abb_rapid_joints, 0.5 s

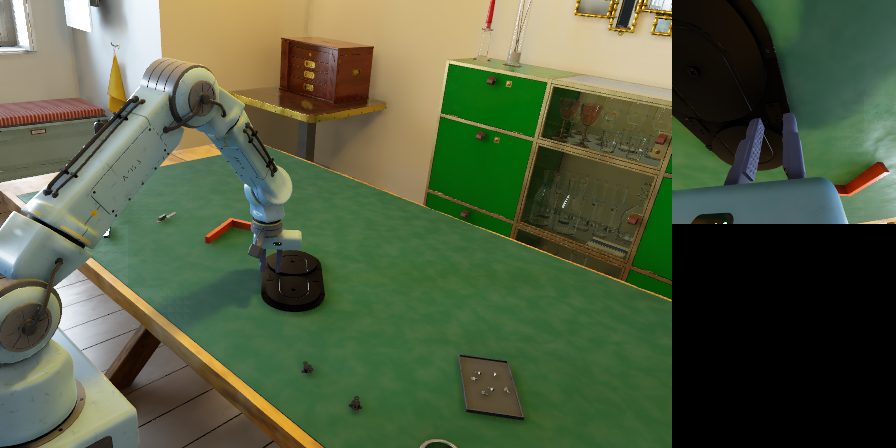R joints -10 47 0 94 -12 46 -49, 608 99 35, -1 0 -100, -74 68 1, 23. Torso joints 455. Base. Camera -94 -701 640, 69 59 -42, 68 -73 8
MoveAbsJ [-10.2,47.1,0.0,93.8,-11.8,45.7,-49.3], vmax, fine, tool0;
g_MoveTo 23.3;
Set_torso [455.0];
Set_base [0.0,0.0,0.0];

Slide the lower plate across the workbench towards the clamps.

MoveAbsJ [-10.0,48.9,0.2,93.4,-11.4,44.1,-48.8], vmax, fine, tool0;
